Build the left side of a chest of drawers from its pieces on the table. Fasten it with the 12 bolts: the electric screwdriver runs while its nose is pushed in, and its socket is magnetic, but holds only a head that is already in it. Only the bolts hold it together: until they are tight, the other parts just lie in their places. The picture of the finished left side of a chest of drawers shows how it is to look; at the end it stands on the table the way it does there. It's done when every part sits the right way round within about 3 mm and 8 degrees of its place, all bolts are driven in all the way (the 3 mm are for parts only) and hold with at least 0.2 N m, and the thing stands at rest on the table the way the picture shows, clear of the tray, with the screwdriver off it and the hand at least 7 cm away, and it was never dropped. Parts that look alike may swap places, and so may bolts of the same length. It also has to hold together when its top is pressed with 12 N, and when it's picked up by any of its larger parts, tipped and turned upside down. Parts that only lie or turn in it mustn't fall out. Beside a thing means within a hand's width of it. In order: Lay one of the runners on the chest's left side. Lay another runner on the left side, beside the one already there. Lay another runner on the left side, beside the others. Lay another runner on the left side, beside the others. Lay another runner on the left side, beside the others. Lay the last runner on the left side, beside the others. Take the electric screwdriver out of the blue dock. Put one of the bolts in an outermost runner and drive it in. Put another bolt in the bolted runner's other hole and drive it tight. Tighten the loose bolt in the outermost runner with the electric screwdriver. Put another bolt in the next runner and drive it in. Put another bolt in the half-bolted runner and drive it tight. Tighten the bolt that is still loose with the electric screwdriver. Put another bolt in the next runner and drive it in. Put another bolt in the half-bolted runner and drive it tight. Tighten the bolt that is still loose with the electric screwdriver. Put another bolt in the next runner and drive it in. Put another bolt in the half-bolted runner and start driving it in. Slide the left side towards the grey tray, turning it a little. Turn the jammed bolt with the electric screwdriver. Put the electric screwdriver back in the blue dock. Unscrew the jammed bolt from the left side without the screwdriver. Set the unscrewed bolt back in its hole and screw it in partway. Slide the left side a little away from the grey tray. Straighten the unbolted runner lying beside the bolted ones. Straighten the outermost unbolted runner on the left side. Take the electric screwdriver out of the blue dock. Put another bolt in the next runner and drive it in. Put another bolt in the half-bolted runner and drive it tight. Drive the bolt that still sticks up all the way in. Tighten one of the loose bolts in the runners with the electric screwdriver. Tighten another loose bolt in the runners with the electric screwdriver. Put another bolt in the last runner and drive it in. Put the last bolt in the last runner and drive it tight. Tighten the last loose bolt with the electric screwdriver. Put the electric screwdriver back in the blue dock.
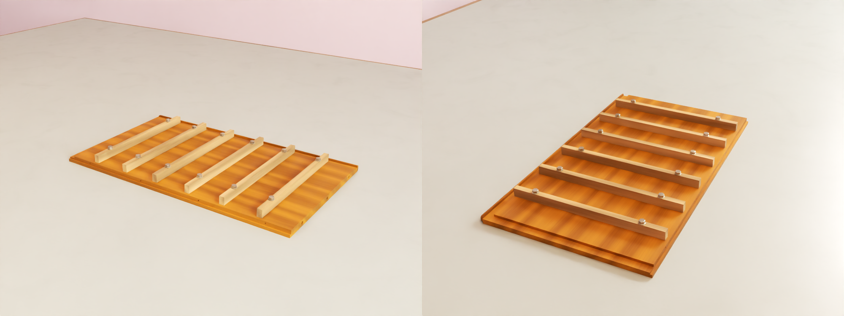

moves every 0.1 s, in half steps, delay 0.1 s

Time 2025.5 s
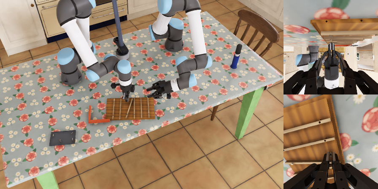C547 R470839555501600500514500599006 L505825556407537500499499400048

R500500500498400499500
R500500500500402500500
R500500500500402500500
R500500500500400500500
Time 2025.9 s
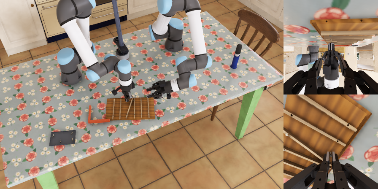C547 R470839555500600500442500582006 L505825556407537500499499400048

R500500500500400500500
R500500500500402500500
R500500500500402500500
R500500500500400500500
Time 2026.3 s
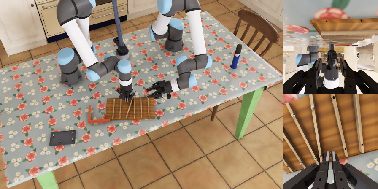C547 R470839555500600500402500519006 L505825556407537500499499400048

R500500500500424500500
R500500500500462500500
hold
hold
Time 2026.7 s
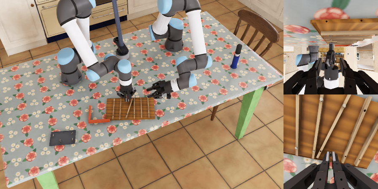C547 R470839555500600500403500474006 L505825556407537500499499400048

hold
hold
hold
hold
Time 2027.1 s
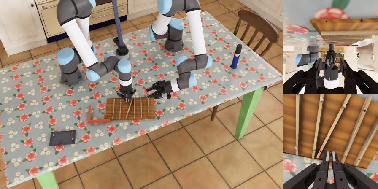C547 R470839555500600500403500475006 L505825556407537500499499400048

hold
hold
R500500500500500500514
R500500500500500500506
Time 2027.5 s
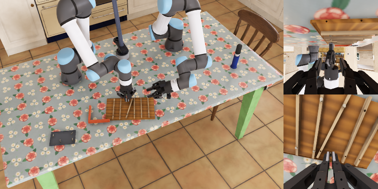C547 R470839555500600500403500475006 L505825556407537500499499400048

hold
hold
hold
hold
